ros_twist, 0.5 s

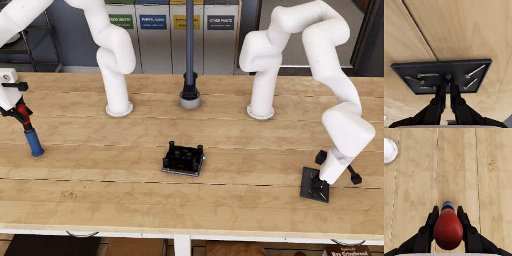R 370 -597 194, 1 50 -86, 100 0 1, 34. L 515 478 31, -9 -26 -96, 94 -34 0, 8. Camera 1351 71 936, -78 -4 -63, -4 100 -1

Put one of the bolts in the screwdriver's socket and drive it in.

right_twist: {linear: {x: 0.000, y: 0.000, z: 0.000}, angular: {x: 0.00, y: 0.00, z: 0.00}}
right_gripper: {position: 0.000}
left_twist: {linear: {x: 0.000, y: -0.001, z: 0.000}, angular: {x: 0.02, y: -0.01, z: 0.00}}
left_gripper: {position: 0.000}
